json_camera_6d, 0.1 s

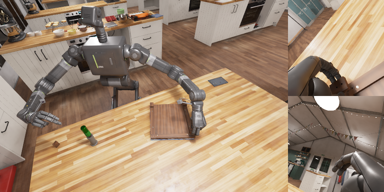R -447 132 712, 92 39 9, 25 -40 -88, 48, tips 15 15 124, 24 78 125, 6 79 125, -10 40 65, -22 39 59. L 305 211 857, 7 73 68, 1 -69 73, 24, tips 15 -27 124, 24 -66 126, 6 -66 125, -10 -43 56, -22 -42 51. Base. Camera 850, -7 -72 -69
{"right": {"position": [-0.447, 0.132, 0.712], "rotation": [0.309, -0.828, 0.468, 0.254, -0.402, -0.880], "gripper": 0.048, "thumb": [0.015, 0.015, 0.124], "index": [0.024, 0.078, 0.125], "middle": [0.006, 0.079, 0.125], "ring": [-0.010, 0.040, 0.065], "little": [-0.022, 0.039, 0.059]}, "left": {"position": [0.305, 0.211, 0.857], "rotation": [-0.997, 0.044, 0.057, 0.011, -0.687, 0.727], "gripper": 0.024, "thumb": [0.015, -0.027, 0.124], "index": [0.024, -0.066, 0.126], "middle": [0.006, -0.066, 0.125], "ring": [-0.010, -0.043, 0.056], "little": [-0.022, -0.042, 0.051]}, "base": [0.000, 0.000, 0.000]}

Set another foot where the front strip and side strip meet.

{"right": {"position": [-0.447, 0.132, 0.712], "rotation": [0.308, -0.829, 0.467, 0.252, -0.402, -0.880], "gripper": 0.049, "thumb": [0.015, 0.016, 0.124], "index": [0.023, 0.079, 0.125], "middle": [0.006, 0.079, 0.125], "ring": [-0.010, 0.040, 0.066], "little": [-0.021, 0.039, 0.059]}, "left": {"position": [0.305, 0.231, 0.875], "rotation": [-0.997, 0.042, 0.061, 0.016, -0.684, 0.729], "gripper": 0.009, "thumb": [0.016, -0.043, 0.120], "index": [0.023, -0.058, 0.123], "middle": [0.006, -0.059, 0.123], "ring": [-0.010, -0.042, 0.056], "little": [-0.021, -0.042, 0.051]}, "base": [0.000, 0.000, 0.000]}
